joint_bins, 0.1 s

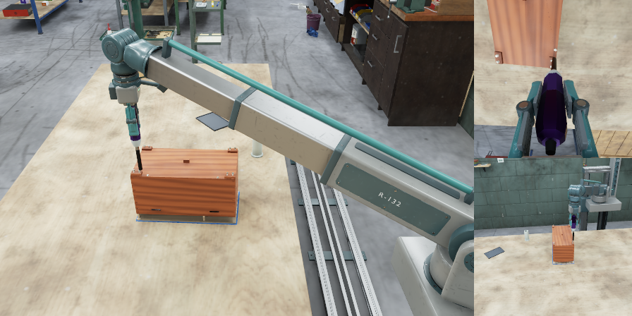R joints 30 105 218 218 -1 -105 -34, 799 -430 335, 0 -2 -100, -7 100 -2, 28. Torso joints 605. Base. Camera 537 598 899, -2 -84 -55, -100 2 0

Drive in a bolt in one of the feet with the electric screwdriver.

128 128 130 130 128 128 128 0 128 128 128 128
